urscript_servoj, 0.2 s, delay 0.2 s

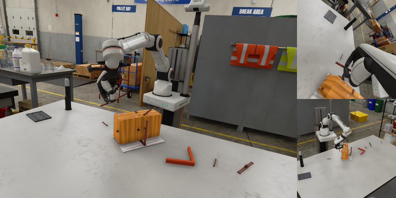R joints -9 45 59 -62 122 72, 680 29 196, -14 21 -97, -33 -93 -15, 0, tips 24 54 155, 26 77 157, 9 62 96, -14 58 85, -31 57 77. Torso joints 484. Base. Camera 1276 663 503, -80 -52 -30, -57 82 10
servoj([-0.1530, 0.7914, 1.0216, -1.0872, 2.1334, 1.2613])
rq_move(255)
set_thumb([0.024, 0.054, 0.155])
set_index([0.026, 0.077, 0.157])
set_middle([0.009, 0.062, 0.096])
set_ring([-0.014, 0.058, 0.085])
set_little([-0.031, 0.057, 0.077])
set_torso([0.484])
set_base([0.000, 0.000, 0.0000])

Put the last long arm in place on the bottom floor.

servoj([-0.2079, 0.8266, 0.9879, -1.1321, 2.2919, 1.4964])
rq_move(254)
set_thumb([0.024, 0.057, 0.153])
set_index([0.026, 0.075, 0.156])
set_ring([-0.015, 0.059, 0.085])
set_little([-0.030, 0.057, 0.077])
